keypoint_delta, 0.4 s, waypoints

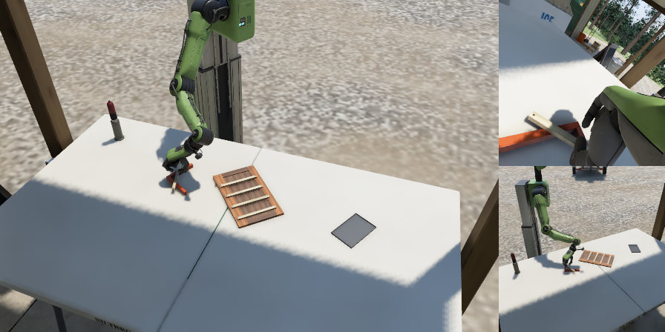R -318 1154 1316, -12 99 1, -99 -12 6, 8, tips 18 30 106, 18 63 108, 7 44 74, -10 40 66. Base. Camera 1197, -1 65 76, 100 1 0

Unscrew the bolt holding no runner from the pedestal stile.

R501496499495499501504500501t500500500i500500500m500500500r500500500 B500500500
